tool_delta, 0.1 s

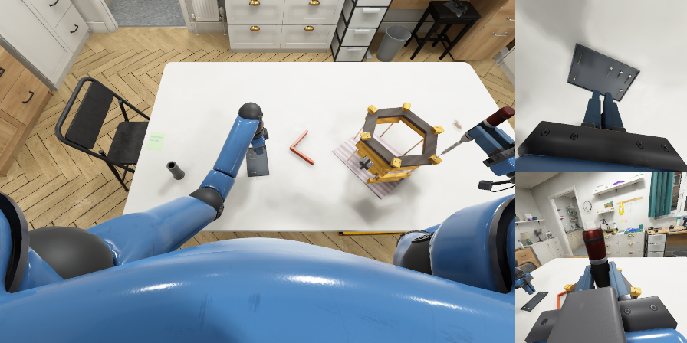R 615 463 350, -35 0 94, 94 0 35, 29. L 6 744 459, 13 99 0, -28 4 96, 9. Base. Head 0 64. Camera 826, 0 90 44, 100 0 0

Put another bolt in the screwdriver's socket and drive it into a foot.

R501500500500500500471 L519507513498512518501 B500500500 E501500
